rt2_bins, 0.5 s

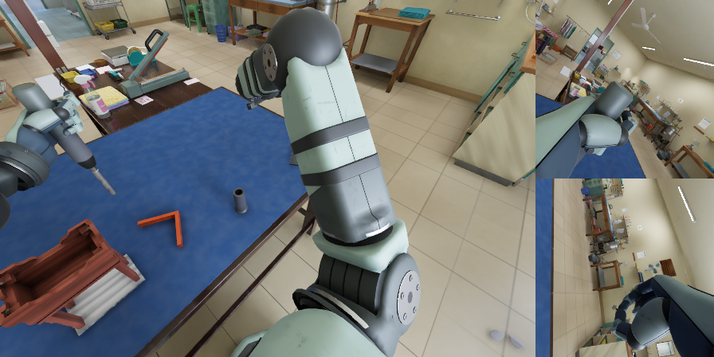R 504 -600 1080, -15 -60 -79, 58 -69 42, 0, tips 15 33 91, 16 44 92, 6 37 56, -8 35 50. L 537 -94 1238, 5 -100 2, -100 -5 -1, 0, tips 29 -55 85, 17 -33 56, 4 -32 55, -8 -30 50. Base. Head -47 48. Camera 109 -59 1416, 46 -49 -74, -73 -69 0

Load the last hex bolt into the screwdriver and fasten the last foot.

0 128 128 128 128 128 128 255 128 128 128 128 128 128 128 128 128 128 128 128 124 99 124 128 128 126 255 128 128 128 128 128 128 129 128 128 128 128 128 128 128 128 128 128
